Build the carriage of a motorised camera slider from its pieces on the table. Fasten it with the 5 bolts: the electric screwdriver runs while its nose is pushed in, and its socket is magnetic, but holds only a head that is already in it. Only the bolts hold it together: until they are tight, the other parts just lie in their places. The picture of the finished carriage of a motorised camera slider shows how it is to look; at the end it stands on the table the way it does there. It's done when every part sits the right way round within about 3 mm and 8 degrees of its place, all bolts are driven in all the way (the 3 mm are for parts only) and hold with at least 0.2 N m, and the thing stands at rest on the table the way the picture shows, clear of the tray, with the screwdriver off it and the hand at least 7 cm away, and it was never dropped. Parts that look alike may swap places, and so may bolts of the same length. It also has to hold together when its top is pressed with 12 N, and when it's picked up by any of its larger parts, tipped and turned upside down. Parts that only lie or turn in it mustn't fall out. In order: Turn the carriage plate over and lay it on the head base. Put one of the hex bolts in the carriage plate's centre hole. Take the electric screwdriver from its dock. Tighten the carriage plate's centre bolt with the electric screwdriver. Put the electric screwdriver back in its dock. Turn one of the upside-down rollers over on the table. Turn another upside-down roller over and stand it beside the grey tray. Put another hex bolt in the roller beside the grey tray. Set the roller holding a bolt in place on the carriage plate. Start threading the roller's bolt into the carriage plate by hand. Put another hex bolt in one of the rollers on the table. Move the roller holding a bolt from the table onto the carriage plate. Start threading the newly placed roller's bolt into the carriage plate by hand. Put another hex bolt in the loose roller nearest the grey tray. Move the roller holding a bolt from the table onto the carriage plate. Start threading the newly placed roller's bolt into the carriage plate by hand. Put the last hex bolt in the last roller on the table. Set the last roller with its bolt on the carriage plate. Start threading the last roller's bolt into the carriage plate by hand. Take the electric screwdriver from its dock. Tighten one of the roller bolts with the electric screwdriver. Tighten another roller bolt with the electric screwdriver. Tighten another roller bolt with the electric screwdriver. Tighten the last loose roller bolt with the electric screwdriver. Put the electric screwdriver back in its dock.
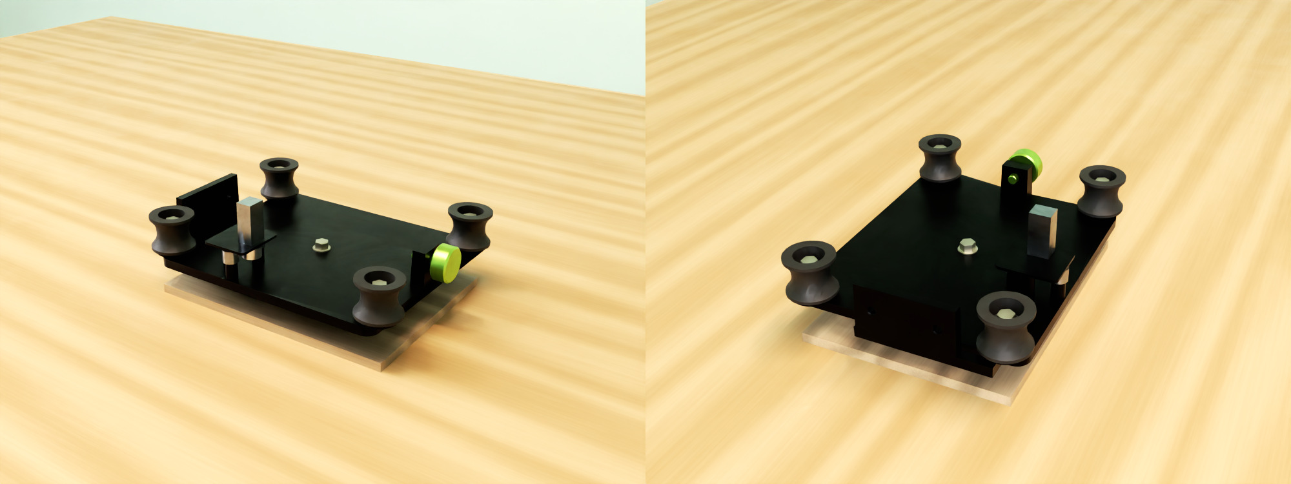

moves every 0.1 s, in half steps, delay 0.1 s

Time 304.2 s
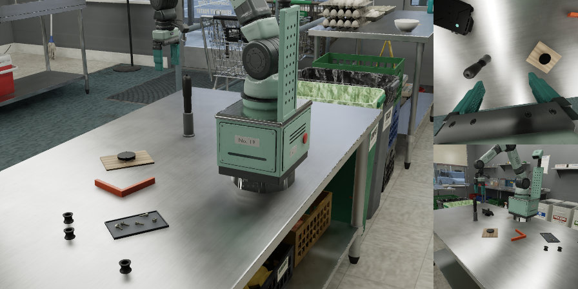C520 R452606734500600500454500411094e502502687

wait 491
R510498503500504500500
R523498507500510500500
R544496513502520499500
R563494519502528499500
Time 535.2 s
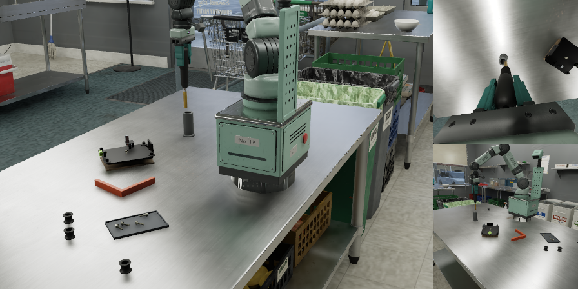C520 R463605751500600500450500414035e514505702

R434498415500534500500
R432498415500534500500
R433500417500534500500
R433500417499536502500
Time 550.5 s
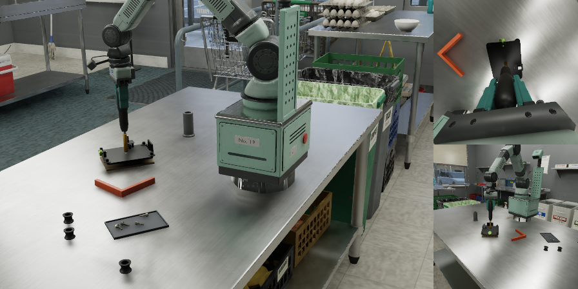C520 R418628692500600500459499591035e475514670

hold
hold
hold
R502508501
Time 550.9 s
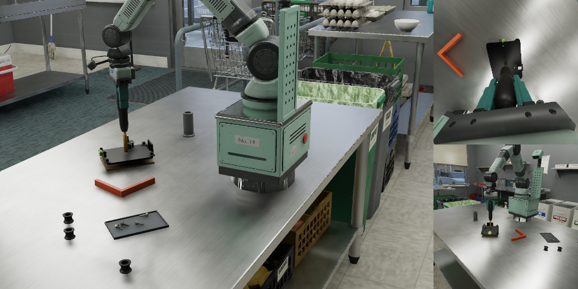C520 R418628692500600500459499591035e475514670

R502510501
R500510500
R500510500
hold
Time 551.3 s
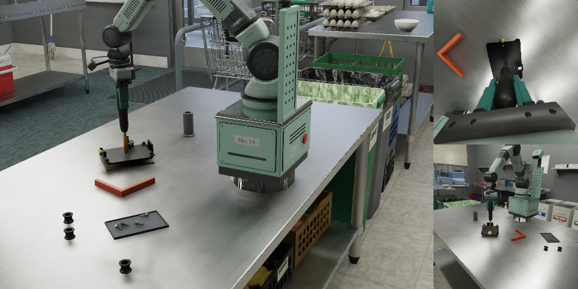C520 R418629692500600500459500591035e474515670

R502510501
R502510499
R502510499
R501510498
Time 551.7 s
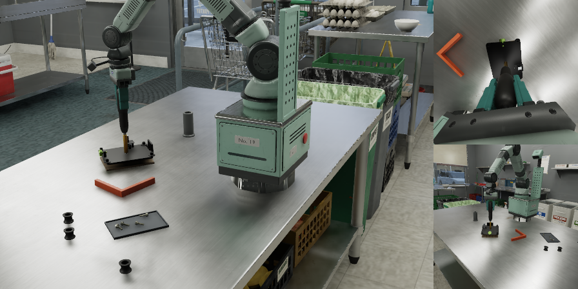C520 R418629692500600500459499591035e474515670

R500510500
R502510501
R502510501
hold
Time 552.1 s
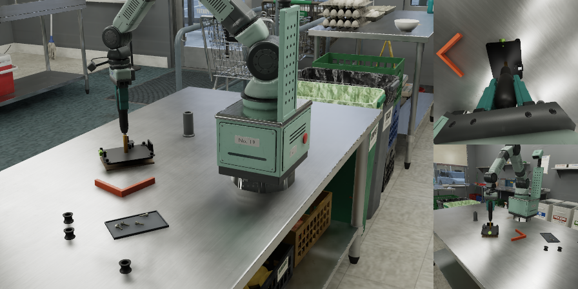C520 R418629692500600500459500591035e474515671

R501512498
hold
hold
R502510501
